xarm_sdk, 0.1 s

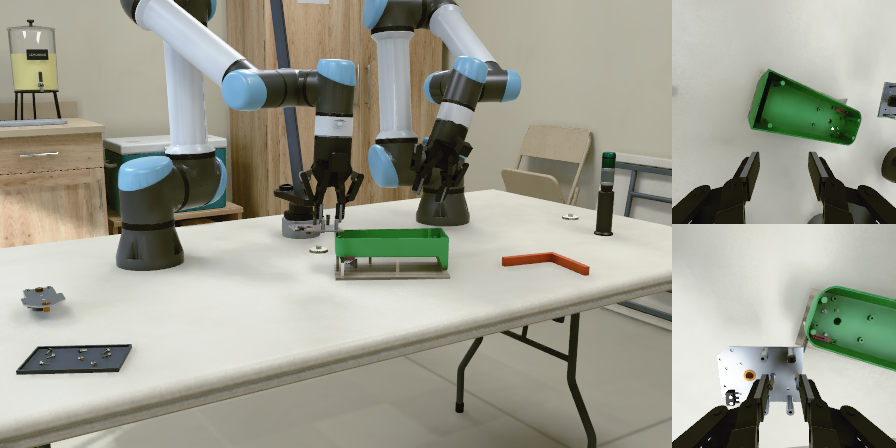R 403 -150 150, 2 -8 -100, 24 97 -7, 33. L 394 112 168, -1 -37 -93, -17 -91 37, 53. Camera 1699 -909 452, -84 50 -21, 51 86 0
right.set_servo_cartesian([402.8, -150.2, 150.3, -175.9, 2.3, 166.3])
right.set_gripper_position(329)
left.set_servo_cartesian([394.0, 111.9, 168.3, 158.4, -3.3, -9.3])
left.set_gripper_position(525)

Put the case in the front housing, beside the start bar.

right.set_servo_cartesian([397.7, -96.1, 156.3, -178.1, 1.8, 159.6])
right.set_gripper_position(232)
left.set_servo_cartesian([397.6, 164.5, 182.6, 161.4, -3.0, -3.7])
